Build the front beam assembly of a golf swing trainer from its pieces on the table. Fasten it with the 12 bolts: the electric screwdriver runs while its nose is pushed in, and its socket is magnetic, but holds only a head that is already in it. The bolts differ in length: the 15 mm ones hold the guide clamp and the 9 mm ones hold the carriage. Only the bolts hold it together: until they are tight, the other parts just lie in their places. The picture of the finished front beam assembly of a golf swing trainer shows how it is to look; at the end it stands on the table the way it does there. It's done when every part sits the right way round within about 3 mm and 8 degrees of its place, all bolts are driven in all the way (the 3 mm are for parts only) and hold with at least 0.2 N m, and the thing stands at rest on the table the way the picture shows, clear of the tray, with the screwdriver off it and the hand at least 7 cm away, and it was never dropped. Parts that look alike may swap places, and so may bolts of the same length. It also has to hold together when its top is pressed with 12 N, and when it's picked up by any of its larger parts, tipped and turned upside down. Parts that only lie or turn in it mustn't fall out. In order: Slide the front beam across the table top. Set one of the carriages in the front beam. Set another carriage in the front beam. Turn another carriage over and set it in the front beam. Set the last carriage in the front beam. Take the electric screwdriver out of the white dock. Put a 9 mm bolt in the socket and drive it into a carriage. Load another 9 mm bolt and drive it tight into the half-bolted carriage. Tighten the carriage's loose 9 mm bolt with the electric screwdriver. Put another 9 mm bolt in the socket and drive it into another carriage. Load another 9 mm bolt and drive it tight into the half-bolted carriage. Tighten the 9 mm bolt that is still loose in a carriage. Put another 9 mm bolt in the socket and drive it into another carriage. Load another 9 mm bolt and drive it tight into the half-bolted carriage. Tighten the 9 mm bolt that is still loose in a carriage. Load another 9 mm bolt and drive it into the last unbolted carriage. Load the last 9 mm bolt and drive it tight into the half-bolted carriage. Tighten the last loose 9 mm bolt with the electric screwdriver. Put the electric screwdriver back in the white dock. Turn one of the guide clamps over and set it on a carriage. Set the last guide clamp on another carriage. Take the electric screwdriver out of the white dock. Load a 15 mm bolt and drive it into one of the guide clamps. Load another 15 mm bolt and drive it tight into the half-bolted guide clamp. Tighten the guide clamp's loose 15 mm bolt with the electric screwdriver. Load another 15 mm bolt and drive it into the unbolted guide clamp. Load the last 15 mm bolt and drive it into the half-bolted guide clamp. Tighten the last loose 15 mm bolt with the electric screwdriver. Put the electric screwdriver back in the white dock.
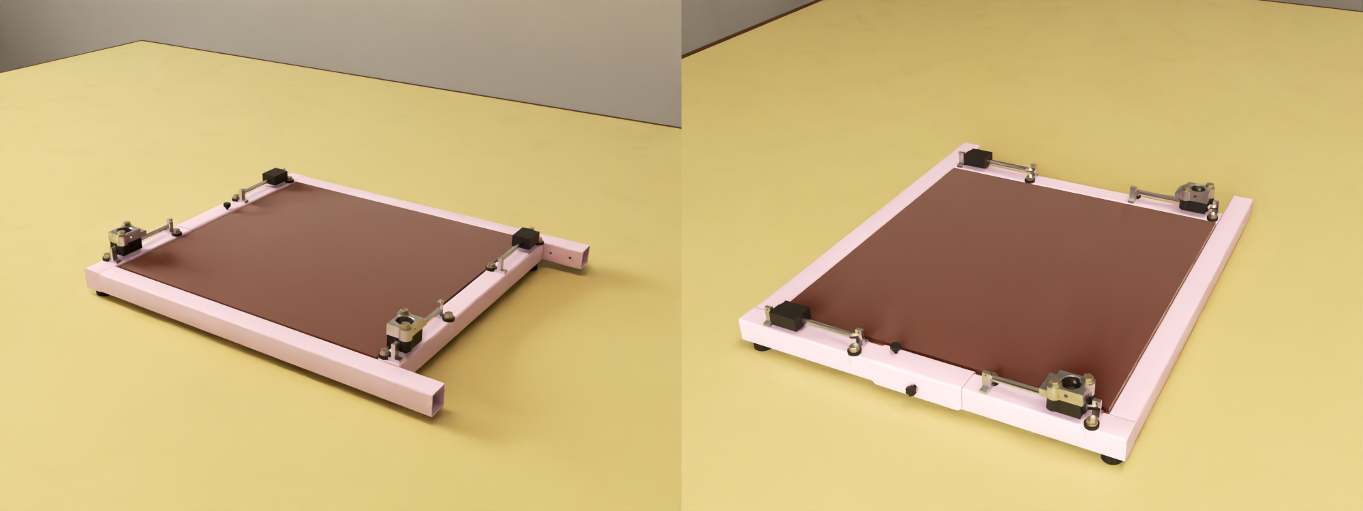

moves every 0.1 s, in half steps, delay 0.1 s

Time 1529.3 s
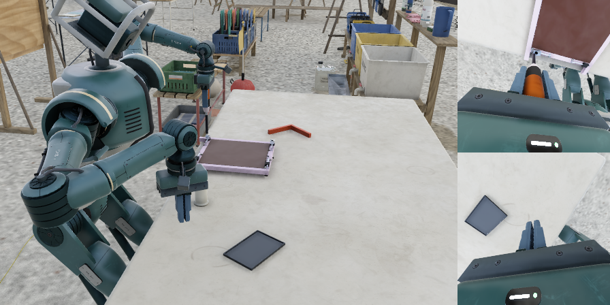C523 R475646487501600500408500462003e420604438 L478639684500600501485501401030e406568696

L504500500
L504502500
L504502502
L502500501
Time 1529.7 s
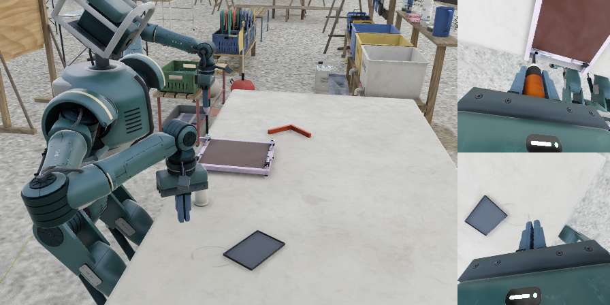C523 R475646487501600500408500462003e420604438 L479639684499600501485501401030e407568696

hold
L499500502
L500500500
hold
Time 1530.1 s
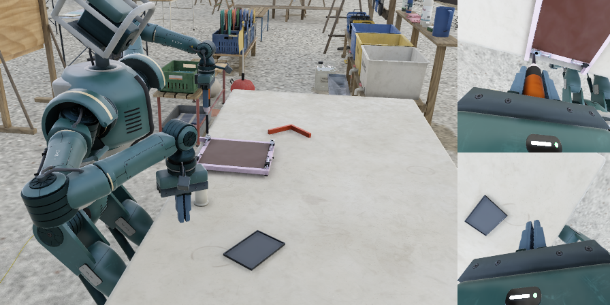C523 R475646487500600500408500462003e420604438 L479639684500600500485500401030e406568696

L503502499
hold
hold
hold
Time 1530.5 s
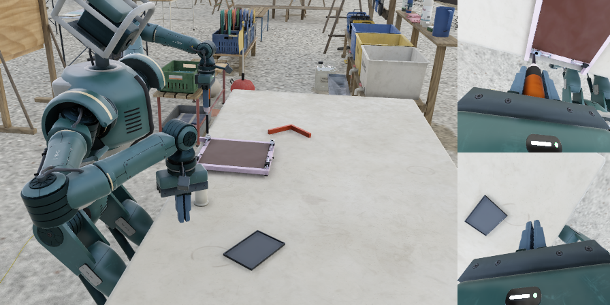C523 R475646487501600500408500462003e420604438 L479639684499600500485500401030e407568696

Le513438473
hold
L497500496
L495500497
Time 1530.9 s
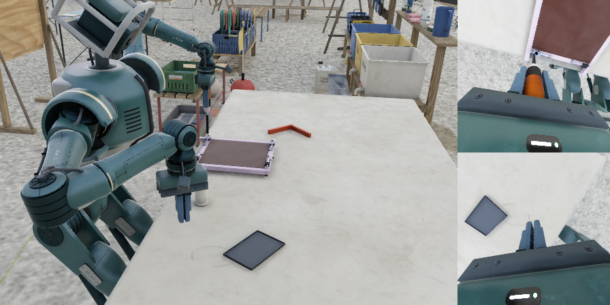C523 R475646487500600500408500462003e420604438 L479639684499600501485501401030e408560693

L493500496
hold
hold
hold
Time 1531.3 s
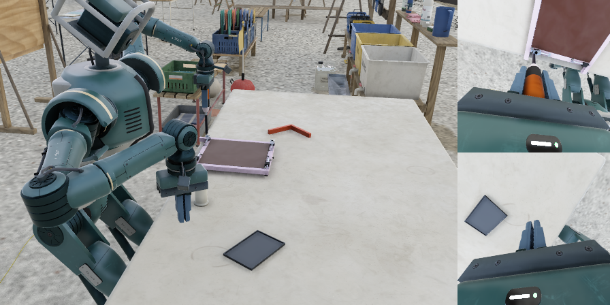C523 R475646487500600500408500462003e420604438 L478639684499600501485501401030e408560692

hold
hold
hold
hold
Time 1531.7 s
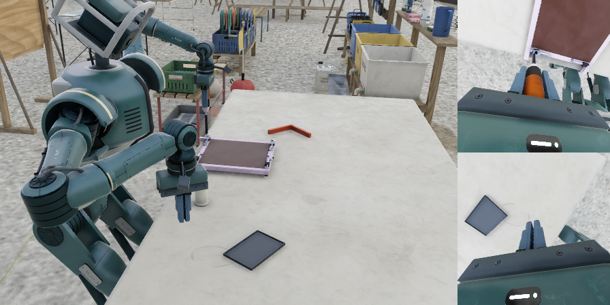C523 R475646487501600500408500462003e420604438 L478639684499600501485501401030e408560692

hold
hold
hold
hold
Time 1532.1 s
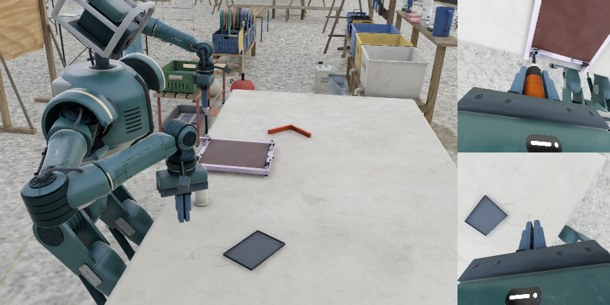C523 R475646487501600500408500462003e420604438 L478639684499600501485500401030e408560692

hold
hold
hold
hold
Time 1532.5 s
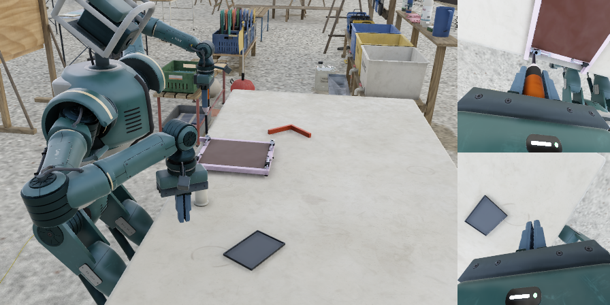C523 R475646487501600500408500462003e420604438 L478639684499600501485501401030e408560692

hold
hold
hold
hold
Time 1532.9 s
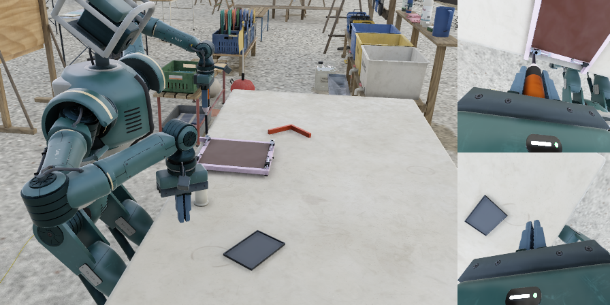C523 R475646487500600500408500462003e420604438 L478639684499600501485501401030e408560692

L502500501
L504502502
hold
L504500500
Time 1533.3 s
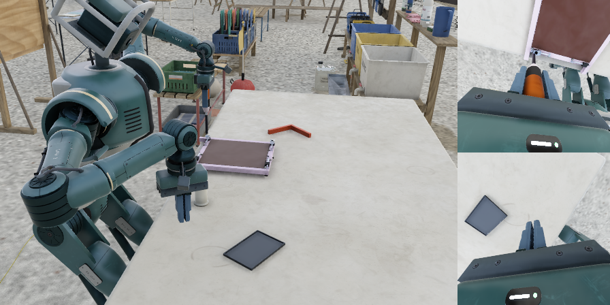C523 R475646487501600500408500462003e420604438 L478639684499600500485500401030e408560693

hold
L500502500
hold
L499500497
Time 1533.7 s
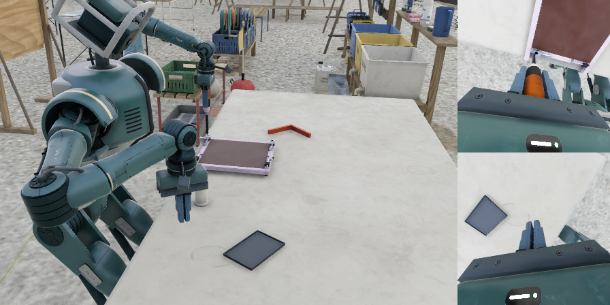C523 R475646487501600500408500462003e420604438 L478639684500600501485501401030e408560693

L501500498
L503502499
hold
L502500501
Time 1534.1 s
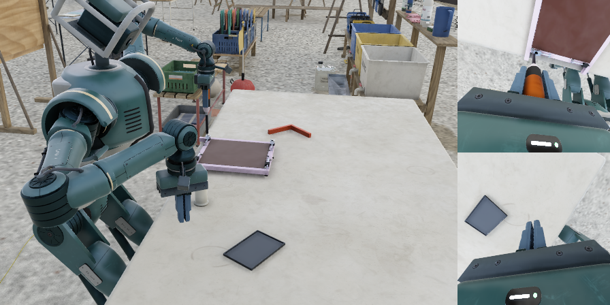C523 R475646487501600500408500462003e420604438 L478639684499600501485501401030e408560693

hold
L499500502
L498502499
L496500498
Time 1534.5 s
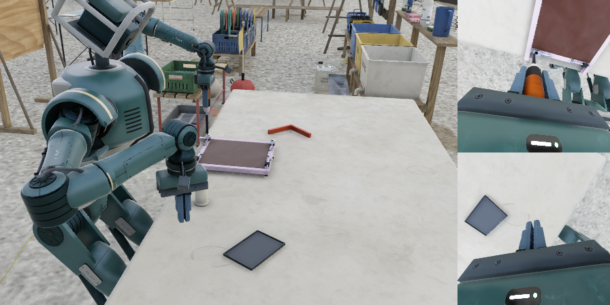C523 R475646487501600500408500462003e420604438 L478639684500600500485500401030e408560693

hold
L499502497
hold
L501500498
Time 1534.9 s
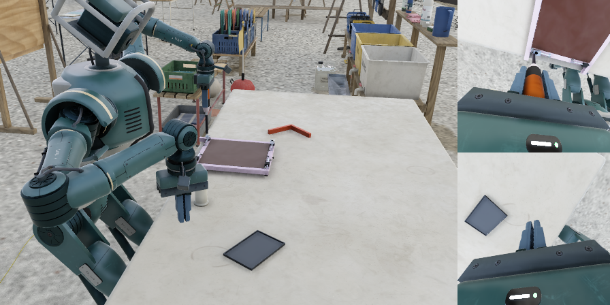C523 R475646487501600500408500462003e420604438 L478639684500600501485501401030e408560692

L503500499
hold
L503502499
L504502500
